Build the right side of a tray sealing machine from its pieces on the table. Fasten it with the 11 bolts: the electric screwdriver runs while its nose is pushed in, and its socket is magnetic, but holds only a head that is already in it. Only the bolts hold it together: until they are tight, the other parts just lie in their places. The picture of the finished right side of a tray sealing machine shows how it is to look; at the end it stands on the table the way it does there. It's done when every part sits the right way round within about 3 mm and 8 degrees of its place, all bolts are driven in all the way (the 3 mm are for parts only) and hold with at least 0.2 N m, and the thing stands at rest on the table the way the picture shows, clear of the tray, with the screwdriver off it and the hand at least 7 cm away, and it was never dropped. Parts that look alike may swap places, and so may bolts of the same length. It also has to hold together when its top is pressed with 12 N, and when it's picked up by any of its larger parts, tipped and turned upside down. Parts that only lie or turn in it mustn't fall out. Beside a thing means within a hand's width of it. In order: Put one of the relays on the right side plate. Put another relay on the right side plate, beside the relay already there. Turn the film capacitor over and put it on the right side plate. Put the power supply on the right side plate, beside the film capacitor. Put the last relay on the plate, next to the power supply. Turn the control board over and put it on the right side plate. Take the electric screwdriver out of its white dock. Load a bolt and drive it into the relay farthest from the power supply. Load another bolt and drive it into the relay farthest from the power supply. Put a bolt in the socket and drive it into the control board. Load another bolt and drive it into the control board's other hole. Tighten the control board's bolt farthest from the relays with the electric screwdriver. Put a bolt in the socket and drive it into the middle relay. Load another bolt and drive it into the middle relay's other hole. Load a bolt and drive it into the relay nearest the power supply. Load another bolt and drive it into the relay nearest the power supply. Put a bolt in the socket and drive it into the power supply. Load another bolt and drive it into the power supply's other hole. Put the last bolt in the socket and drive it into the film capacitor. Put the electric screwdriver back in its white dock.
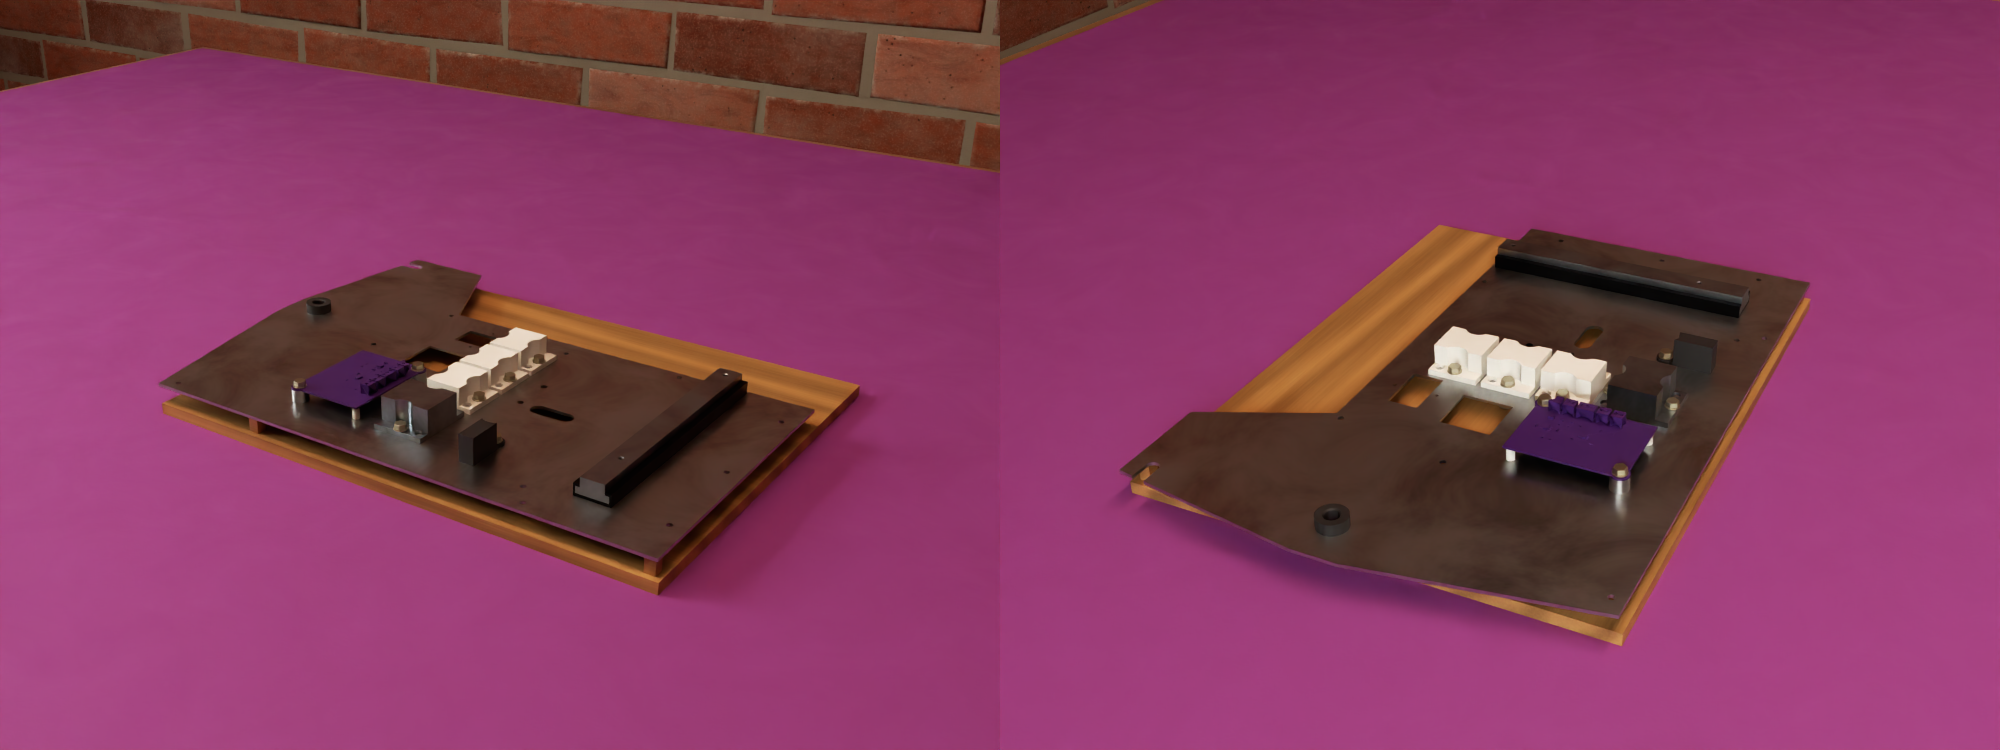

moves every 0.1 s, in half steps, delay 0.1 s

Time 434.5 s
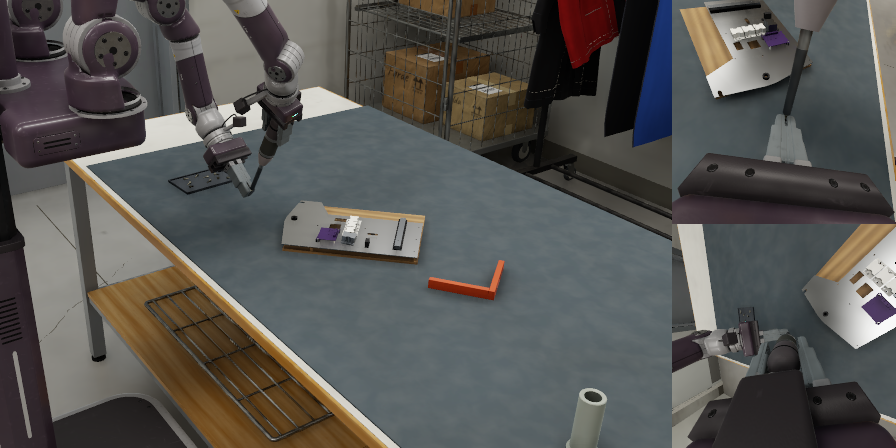C527 R470656663489584554566547441039e439554608 L453698677552566446428500431002e405594698

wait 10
R496502502
R495504503
R494504501
R496506500
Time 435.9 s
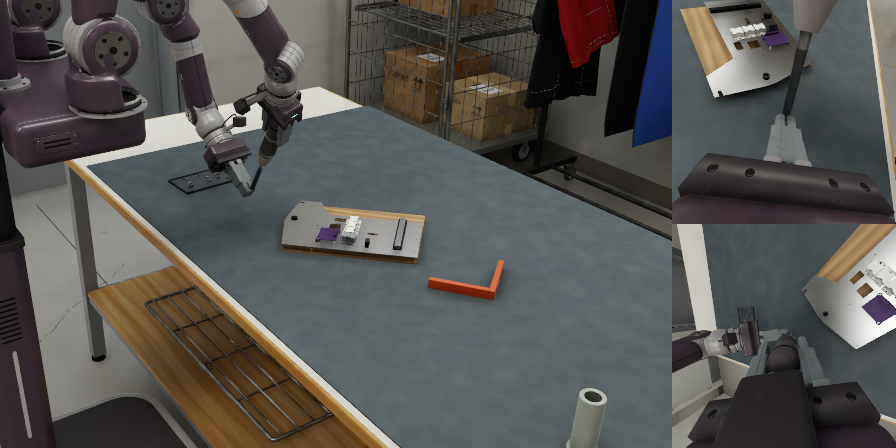C527 R470656663489584554566547441039e439555608 L453698678552566446428500431002e405594698

hold
R496502502
hold
R494500501
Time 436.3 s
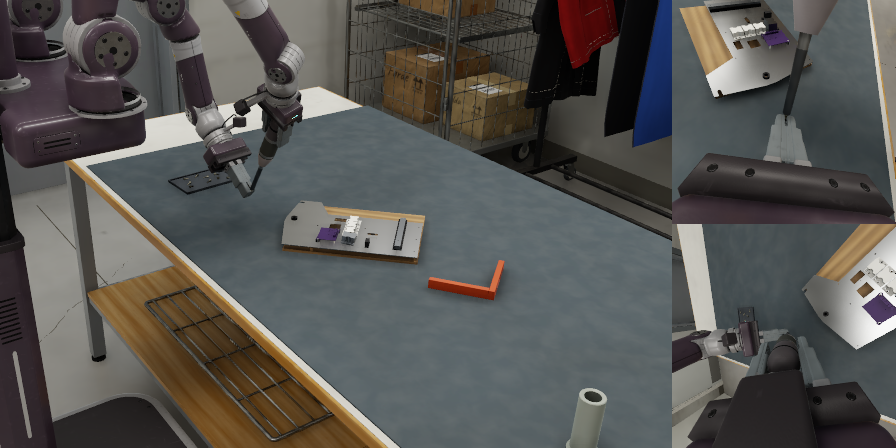C527 R470657663488584554566547441039e439555608 L453698678551567446428500431002e405594698

R497498497
R498494496
hold
hold
